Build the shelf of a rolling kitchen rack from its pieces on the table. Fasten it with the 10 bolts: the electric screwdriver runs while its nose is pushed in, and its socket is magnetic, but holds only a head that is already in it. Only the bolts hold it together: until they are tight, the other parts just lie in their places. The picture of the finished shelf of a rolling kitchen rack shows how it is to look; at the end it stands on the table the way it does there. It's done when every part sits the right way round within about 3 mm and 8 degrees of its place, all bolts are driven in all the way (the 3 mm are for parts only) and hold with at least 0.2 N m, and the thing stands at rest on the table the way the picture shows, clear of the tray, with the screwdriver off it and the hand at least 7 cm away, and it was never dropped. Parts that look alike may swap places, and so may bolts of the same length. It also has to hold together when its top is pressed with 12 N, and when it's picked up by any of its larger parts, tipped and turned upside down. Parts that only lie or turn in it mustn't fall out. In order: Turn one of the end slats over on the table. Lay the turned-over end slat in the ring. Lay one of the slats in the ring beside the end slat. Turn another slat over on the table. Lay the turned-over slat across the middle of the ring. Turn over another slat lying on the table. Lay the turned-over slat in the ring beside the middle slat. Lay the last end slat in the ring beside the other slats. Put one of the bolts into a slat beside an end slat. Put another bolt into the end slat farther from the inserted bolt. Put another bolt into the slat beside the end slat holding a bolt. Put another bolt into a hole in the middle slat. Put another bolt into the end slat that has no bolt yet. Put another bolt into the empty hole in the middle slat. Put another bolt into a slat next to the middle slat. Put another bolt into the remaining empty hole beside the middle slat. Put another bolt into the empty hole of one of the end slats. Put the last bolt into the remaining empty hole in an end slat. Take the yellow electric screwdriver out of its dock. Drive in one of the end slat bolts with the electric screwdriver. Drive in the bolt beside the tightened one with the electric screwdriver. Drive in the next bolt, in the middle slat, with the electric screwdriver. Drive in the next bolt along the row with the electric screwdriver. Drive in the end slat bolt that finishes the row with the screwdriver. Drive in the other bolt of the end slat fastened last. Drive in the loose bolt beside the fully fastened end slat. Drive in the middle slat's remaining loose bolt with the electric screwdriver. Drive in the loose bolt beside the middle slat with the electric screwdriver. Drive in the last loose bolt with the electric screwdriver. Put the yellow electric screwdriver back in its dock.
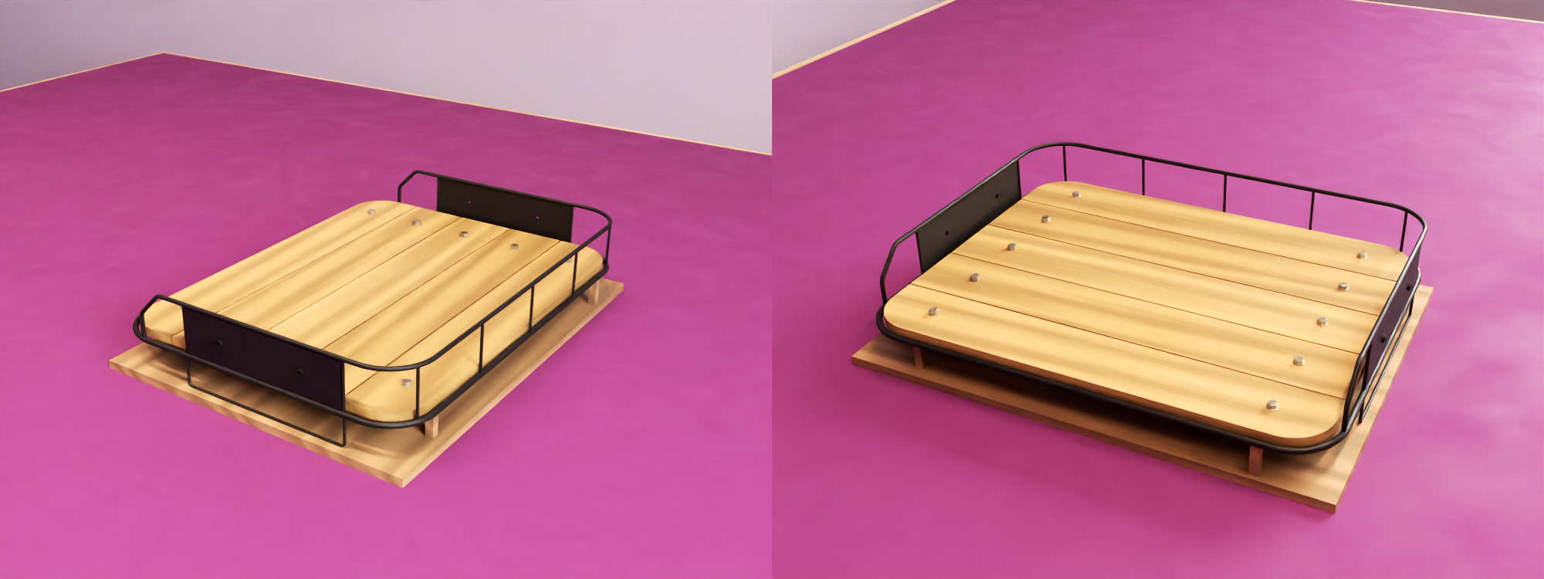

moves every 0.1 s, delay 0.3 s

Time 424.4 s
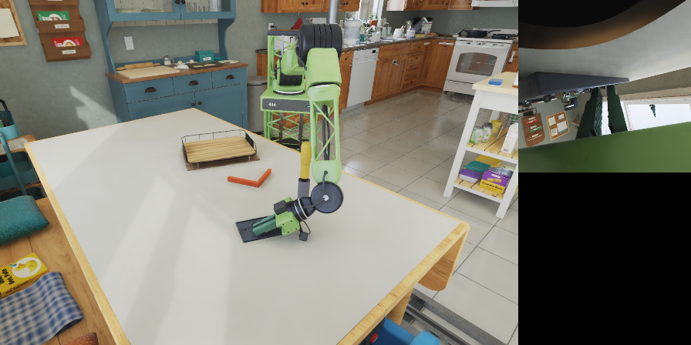C527 R492645442413549501498500400010e546521511

hold
hold
hold
hold
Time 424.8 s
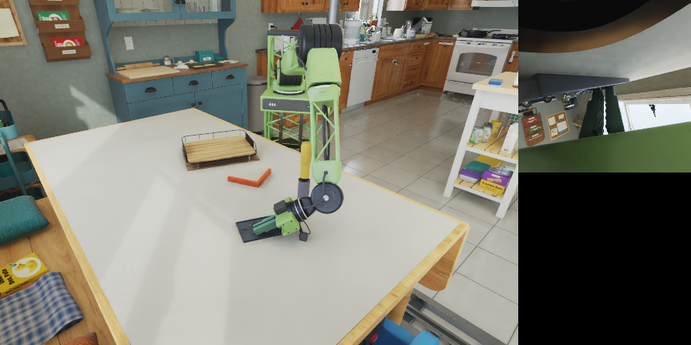C527 R492645442413548501498500400006e546521511

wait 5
R500500500
R499498500
R499496500
R500496500
R501493500
R500488500
R500479500
R500473500
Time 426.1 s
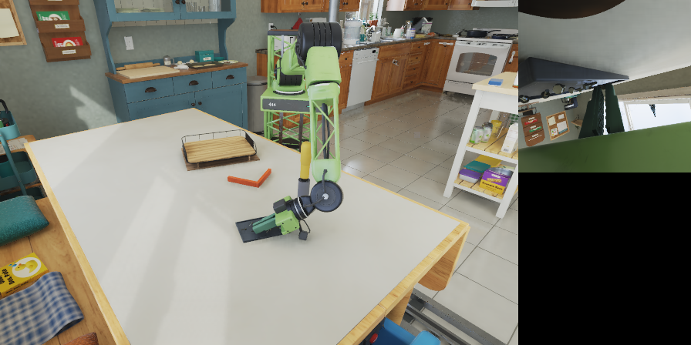C527 R492643442413549501498500400006e545520511

R500474499
R499480499
R499489499
hold
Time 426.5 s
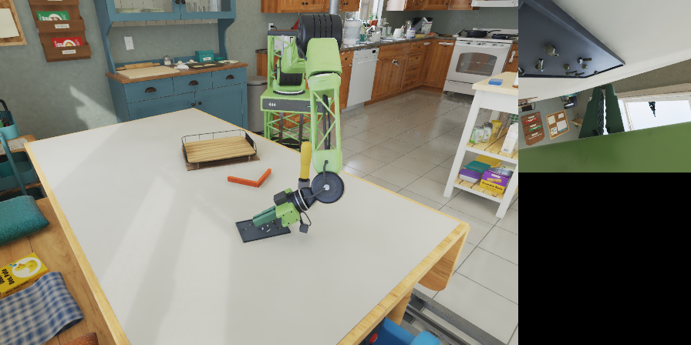C527 R492635442413549501498499400006e545513513

hold
R500501500
hold
hold
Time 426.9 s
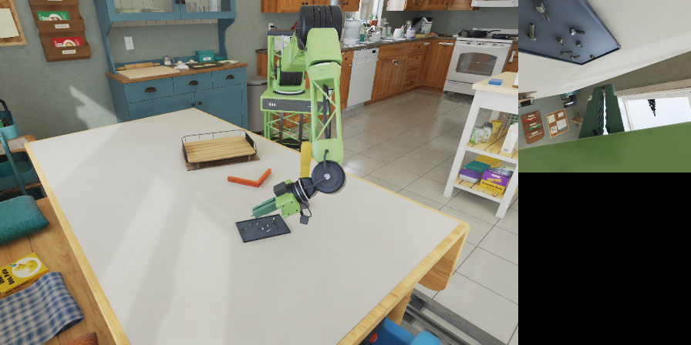C527 R492629442413549501498500400006e545509514

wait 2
B500500499
B502503495
B505507489
B509511483
B511515476
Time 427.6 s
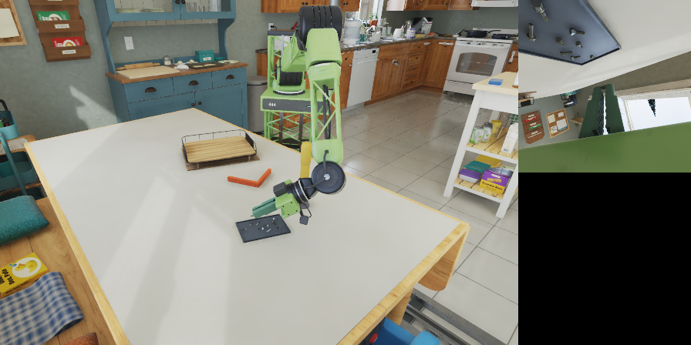C527 R491629442413549502498500400006e545509514

B513520470
B517524464
B519529458
B520534453
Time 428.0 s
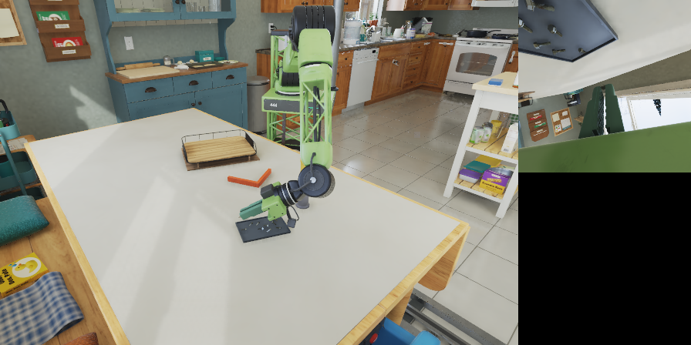C527 R479629440413549508491500400006e538509509

B522538449
B522543444
B522548440
B522553436
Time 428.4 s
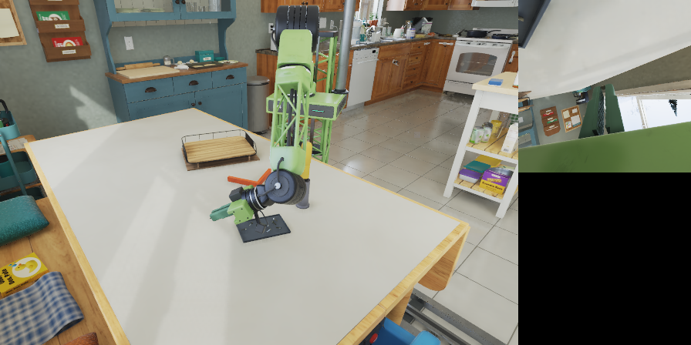C527 R456629439415549520477500403006e524509499

B520557433
B518561431
B516564429
B513567427
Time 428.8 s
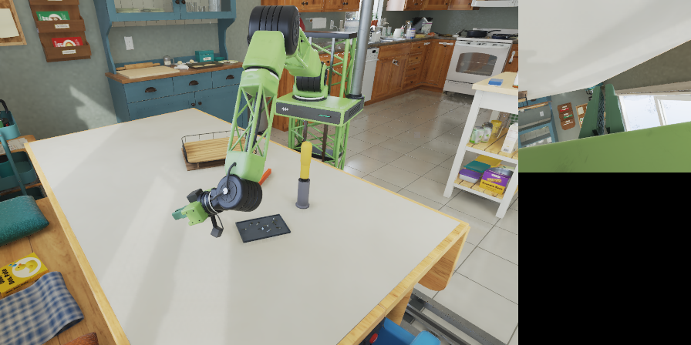C527 R429630445420549536459500409006e507509490

B509569427
B505569427
B501568427
B498567428
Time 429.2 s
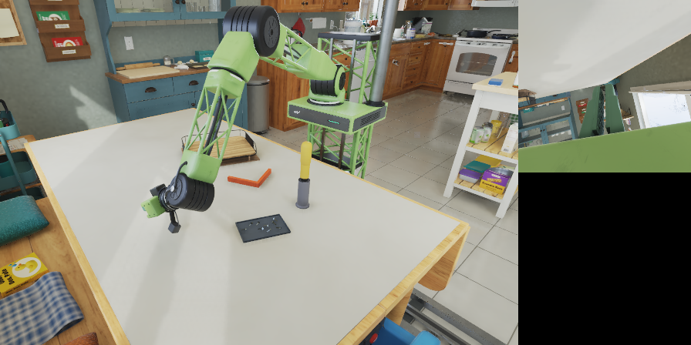C527 R409630457429549550442500418006e495509487

B495565430
B491562432
B488558434
B486554437
